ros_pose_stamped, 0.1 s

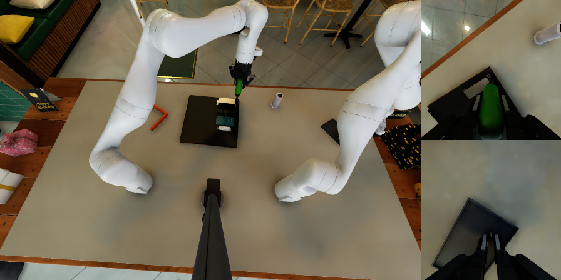R 350 -656 28, 0 -1 -100, -91 42 0, 11. L 538 -109 179, 2 -3 -100, -58 -81 1, 32. Camera -98 3 805, 45 2 -89, 5 -100 0
right_pose: {position: {x: 0.3500, y: -0.6561, z: 0.0283}, orientation: {x: 0.540, y: -0.842, z: 0.002, w: 0.003}}
right_gripper: {position: 0.0106}
left_pose: {position: {x: 0.5378, y: -0.1090, z: 0.1794}, orientation: {x: 0.951, y: -0.307, z: 0.015, w: 0.010}}
left_gripper: {position: 0.0316}

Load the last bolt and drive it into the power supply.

right_pose: {position: {x: 0.3500, y: -0.6561, z: 0.0273}, orientation: {x: 0.540, y: -0.842, z: 0.002, w: 0.003}}
right_gripper: {position: 0.0056}
left_pose: {position: {x: 0.5377, y: -0.1088, z: 0.1741}, orientation: {x: 0.951, y: -0.307, z: 0.017, w: 0.009}}
left_gripper: {position: 0.0217}
